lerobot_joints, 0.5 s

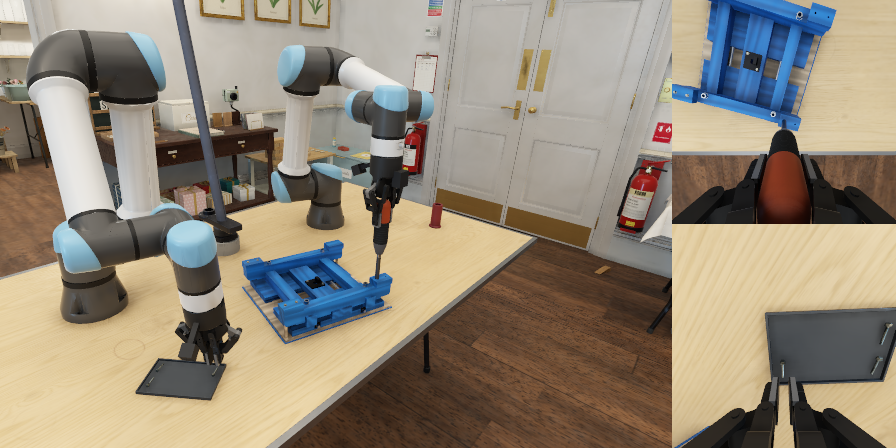R joints -11 8 129 129 84 -138, 479 -340 51, -11 13 -99, -80 -59 1, 10. L joints 20 13 89 102 90 20, 560 92 263, 2 0 -100, 0 100 0, 36. Camera 1106 -685 624, -62 69 -38, 73 68 4
{"right_j1.pos": -11.5, "right_j2.pos": 7.7, "right_j3.pos": 128.8, "right_j4.pos": 129.3, "right_j5.pos": 83.5, "right_j6.pos": -138.3, "right_grip.pos": 12, "left_j1.pos": 20.5, "left_j2.pos": 12.7, "left_j3.pos": 88.5, "left_j4.pos": 102.3, "left_j5.pos": 90.4, "left_j6.pos": 20.5, "left_grip.pos": 42}

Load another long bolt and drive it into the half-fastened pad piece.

{"right_j1.pos": -11.5, "right_j2.pos": 9.6, "right_j3.pos": 129.4, "right_j4.pos": 131.5, "right_j5.pos": 83.6, "right_j6.pos": -139.2, "right_grip.pos": 12, "left_j1.pos": 20.5, "left_j2.pos": 12.8, "left_j3.pos": 89.2, "left_j4.pos": 103.2, "left_j5.pos": 90.5, "left_j6.pos": 20.5, "left_grip.pos": 1}
